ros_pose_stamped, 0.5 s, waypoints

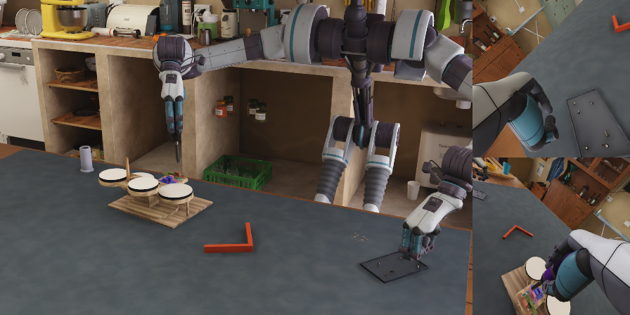R 629 -411 1008, 4 3 -100, 91 42 5, 25, tips 22 35 153, 33 79 154, 9 81 153. L 781 362 830, 0 0 -100, -91 42 0, 0, tips 24 -44 134, 27 -72 136, 9 -54 93. Base. Camera 2017 472 1547, -84 -41 -37, -44 90 0
right_pose: {position: {x: 0.6289, y: -0.4111, z: 1.0083}, orientation: {x: 0.537, y: 0.843, z: 0.025, w: 0.008}}
right_gripper: {position: 0.0246}
right_thumb: {thumb_x: 0.0224, thumb_y: 0.0348, thumb_z: 0.1530}
right_index: {index_x: 0.0332, index_y: 0.0790, index_z: 0.1541}
right_middle: {middle_x: 0.0093, middle_y: 0.0806, middle_z: 0.1533}
left_pose: {position: {x: 0.7809, y: 0.3617, z: 0.8301}, orientation: {x: 0.536, y: -0.844, z: 0.001, w: 0.001}}
left_gripper: {position: 0.0000}
left_thumb: {thumb_x: 0.0245, thumb_y: -0.0442, thumb_z: 0.1338}
left_index: {index_x: 0.0268, index_y: -0.0722, index_z: 0.1357}
left_middle: {middle_x: 0.0086, middle_y: -0.0543, middle_z: 0.0926}
base: {forward: 0.0000, left: 0.0000, turn_left: 0.000}

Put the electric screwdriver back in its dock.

right_pose: {position: {x: 0.6280, y: -0.4093, z: 1.0123}, orientation: {x: 0.574, y: 0.818, z: 0.017, w: 0.019}}
right_gripper: {position: 0.0104}
right_thumb: {thumb_x: 0.0245, thumb_y: 0.0607, thumb_z: 0.1450}
right_index: {index_x: 0.0318, index_y: 0.0690, index_z: 0.1512}
right_middle: {middle_x: 0.0087, middle_y: 0.0672, middle_z: 0.1476}
left_pose: {position: {x: 0.7810, y: 0.3627, z: 0.8301}, orientation: {x: 0.535, y: -0.845, z: 0.001, w: -0.001}}
left_thumb: {thumb_x: 0.0244, thumb_y: -0.0443, thumb_z: 0.1338}
left_middle: {middle_x: 0.0085, middle_y: -0.0544, middle_z: 0.0926}
base: {forward: -0.0001, left: -0.0001, turn_left: 0.000}
